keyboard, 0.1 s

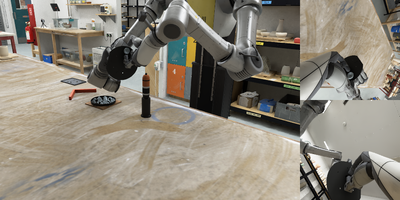R -104 182 892, 44 -3 -90, 23 -96 15, 0, tips 18 39 122, 19 59 124, 7 49 68, -11 46 60. L -82 140 887, -55 1 84, 25 -95 17, 19, tips 16 -26 122, 17 -75 123, 7 -47 80, -11 -43 72. Base. Camera 457, 0 35 94, 100 -1 0

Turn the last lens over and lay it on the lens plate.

L> x1
